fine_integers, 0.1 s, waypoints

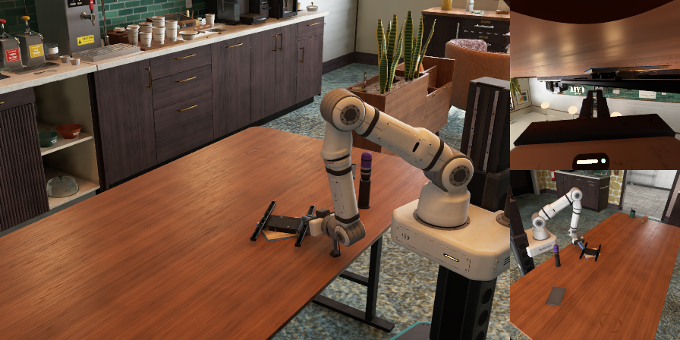R 297 -331 50, -17 -95 -25, 99 -17 -3, 6. Base. Camera 1498 866 930, -59 -71 -39, -77 64 0
29722,-33061,5049,15288,13183,-12090,597,0,0,0

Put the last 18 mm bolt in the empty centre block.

29617,-32964,4695,15390,13098,-12105,15,-4,-3,-3
